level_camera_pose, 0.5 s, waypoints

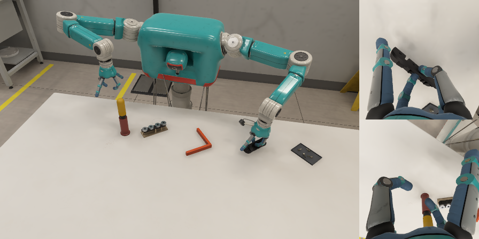R -332 719 1096, 0 100 0, 89 0 -46, 38, tips 0 -26 111, 96 0 109, 0 26 111, -96 0 108. L 364 836 840, -6 99 9, -52 -10 85, 1, tips 0 7 123, 81 0 120, 0 -7 123, -75 0 122. Base. Camera 1649, 1 64 77, 100 -2 0
R417680524500600500589500454038t500500500i500500500m500500500r500500500 L591709460494599509448490585001t500500500i500500500m500500500r500500500 B500500500

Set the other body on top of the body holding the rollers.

Ri499500500r501500501 L574699465495600508448491585000t500492495i504500498m500514492
